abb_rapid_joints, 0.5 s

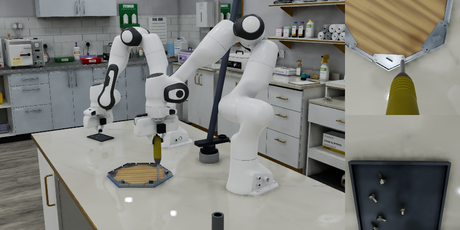R joints -61 19 10 147 -15 14 -147, 352 -685 45, 0 0 -100, -94 -33 0, 9. L joints -9 -26 51 160 33 42 -73, 352 138 197, 0 -2 -100, -100 -6 0, 33. Camera 1062 1658 707, -45 -86 -23, -89 46 -2
T_ROB_R: MoveAbsJ [-61.1,19.4,10.1,147.4,-14.7,13.8,-146.7], vmax, fine, tool0;
T_ROB_R: g_MoveTo 8.9;
T_ROB_L: MoveAbsJ [-9.3,-26.5,51.0,159.5,33.0,41.9,-73.1], vmax, fine, tool0;
T_ROB_L: g_MoveTo 33.4;

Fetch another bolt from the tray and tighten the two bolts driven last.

T_ROB_R: g_MoveTo 9.4;
T_ROB_L: MoveAbsJ [-8.6,-27.5,50.3,159.6,33.2,42.6,-73.2], vmax, fine, tool0;
T_ROB_L: g_MoveTo 27.1;
